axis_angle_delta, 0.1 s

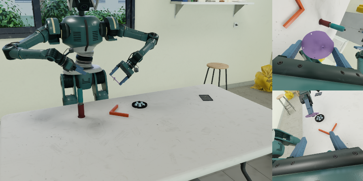R 401 -104 1059, -2 83 -56, 100 -3 -8, 70. L 373 126 972, -2 -75 -66, 2 -66 75, 93. Base. Camera 1933 -463 1491, -85 40 -34, 42 91 1

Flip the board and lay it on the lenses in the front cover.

right position: 0.4 -0.5 -1.1; rotation: -0.72 -0.54 0.43 14.6
left position: -0.4 4.2 -3.4; rotation: 0.91 -0.27 -0.31 12.8; gripper: 8.8
